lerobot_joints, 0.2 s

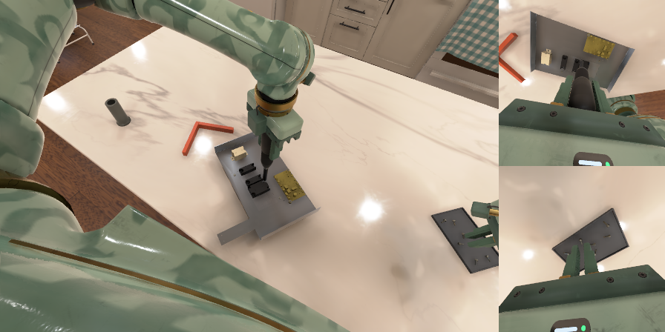R joints 38 42 -34 83 83 -109 124, 500 -370 48, 5 -2 -100, 93 36 4, 9. L joints 107 35 -111 116 117 -87 73, 409 136 202, -1 1 -100, -52 -85 0, 34. Torso joints 338. Base. Head 28 58. Camera 128 32 599, 47 25 -85, 47 -88 0
{"right_j1.pos": 38.2, "right_j2.pos": 42.4, "right_j3.pos": -33.8, "right_j4.pos": 83.5, "right_j5.pos": 83.2, "right_j6.pos": -109.0, "right_j7.pos": 123.7, "right_grip.pos": 9, "left_j1.pos": 107.4, "left_j2.pos": 35.1, "left_j3.pos": -111.4, "left_j4.pos": 116.5, "left_j5.pos": 116.8, "left_j6.pos": -86.9, "left_j7.pos": 73.3, "left_grip.pos": 31, "t1.pos": 337.7, "forward.pos": 0.0, "left.pos": 0.0, "turn_left.pos": 0.0, "pan.pos": 28.1, "tilt.pos": 57.9}

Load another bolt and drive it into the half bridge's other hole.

{"right_j1.pos": 39.1, "right_j2.pos": 40.7, "right_j3.pos": -35.5, "right_j4.pos": 79.5, "right_j5.pos": 79.6, "right_j6.pos": -108.4, "right_j7.pos": 120.3, "right_grip.pos": 9, "left_j1.pos": 107.5, "left_j2.pos": 35.2, "left_j3.pos": -111.4, "left_j4.pos": 116.6, "left_j5.pos": 116.9, "left_j6.pos": -86.9, "left_j7.pos": 73.5, "left_grip.pos": 22, "t1.pos": 337.8, "forward.pos": 0.0, "left.pos": 0.0, "turn_left.pos": 0.0, "pan.pos": 28.0, "tilt.pos": 57.9}
